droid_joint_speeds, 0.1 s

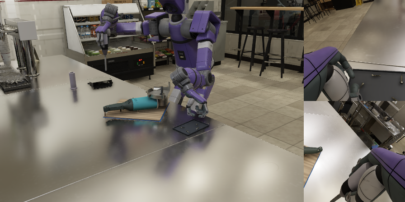R joints 110 62 -53 117 74 -89 39, 510 -231 319, 1 0 -100, 98 18 1, 29, tips 14 23 124, 23 67 125, 6 67 125, -10 43 55. L joints 57 15 2 85 -29 -103 100, 548 422 33, 29 11 -95, 34 -94 0, 6, tips 18 -32 107, 18 -62 108, 7 -43 74, -10 -41 66. Torso joints 384. Base. Camera 1621 1036 572, -72 -60 -34, -63 78 -2

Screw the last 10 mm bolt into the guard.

[0.00, 0.00, 0.00, 0.00, 0.00, 0.00, 0.00, 0.85, 0.000, 0.000, 0.000, 0.000, 0.000, 0.000, 0.000, 0.000, 0.000, 0.000, 0.000, 0.000, 0.02, -0.02, 0.04, -0.29, 0.03, 0.30, 0.13, 0.94, 0.000, 0.000, 0.000, 0.000, 0.000, 0.000, 0.000, 0.000, 0.000, 0.000, 0.000, 0.000, 0.000, 0.000, 0.000, 0.00]
